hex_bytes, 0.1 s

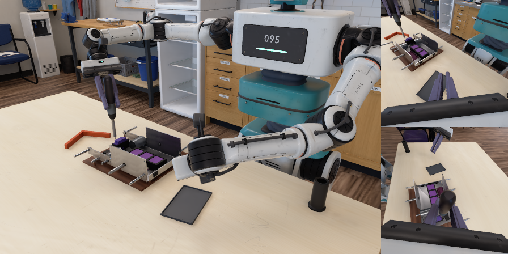R -274 371 993, 31 76 -57, -88 0 -47, 30. L 21 443 697, -2 61 79, 97 -19 17, 9. Base. Camera 577, 0 42 91, 100 1 0

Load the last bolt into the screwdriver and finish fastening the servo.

7E9803819800800800FFF800800800800800800ECC800800800
